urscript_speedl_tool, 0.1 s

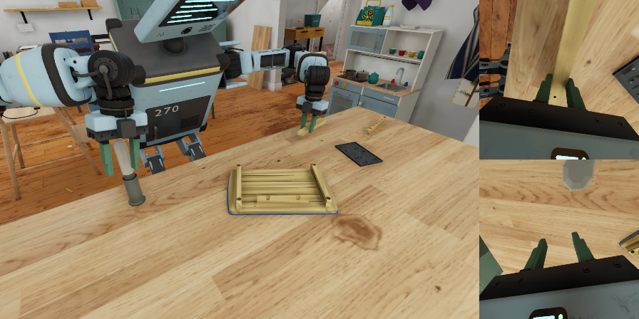R -269 321 467, -8 97 -23, 63 23 74, 49. L 269 455 925, -6 100 -4, 72 2 -69, 27. Base. Camera 506, -1 55 84, 100 1 0

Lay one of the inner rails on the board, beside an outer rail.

speedl(in_tool([-0.001, 0.193, -0.058, -0.38, -0.16, 0.55]), a=5) # right
rq_move(155) # right
speedl(in_tool([-0.185, -0.020, -0.090, 0.41, -0.19, -0.40]), a=5) # left
rq_move(218) # left
set_base([0.000, 0.000, 0.00])
